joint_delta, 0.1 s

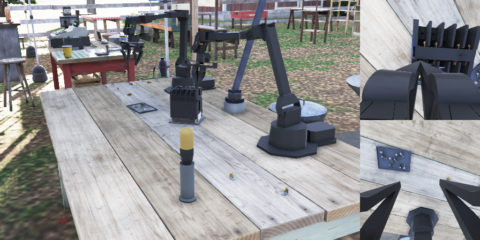R joints 20 -3 97 -1 85 0, 387 -351 210, 4 0 -100, 35 -94 1, 66. L joints 75 21 74 -11 88 127, 214 44 156, 17 11 -98, 77 -63 6, 0. Camera 897 1484 525, -36 -88 -31, -92 39 -2

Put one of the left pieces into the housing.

hold
